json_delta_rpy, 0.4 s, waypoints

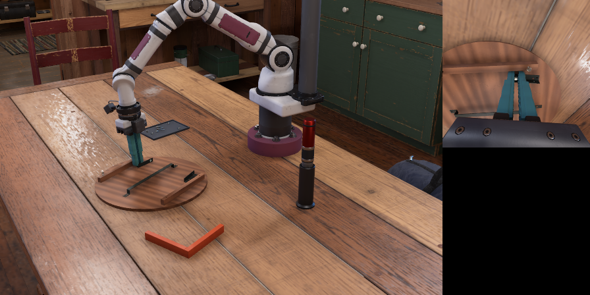R 426 -85 785, -7 5 -100, -95 -31 5, 6. Camera 964 1347 1509, -45 -79 -41, -86 50 -2

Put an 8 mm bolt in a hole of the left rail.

{"arm": {"position": {"x": 0.3, "y": -0.1, "z": -2.8}, "rotation": {"roll": 0.0, "pitch": -0.2, "yaw": 0.0}, "grip": 0.00}}
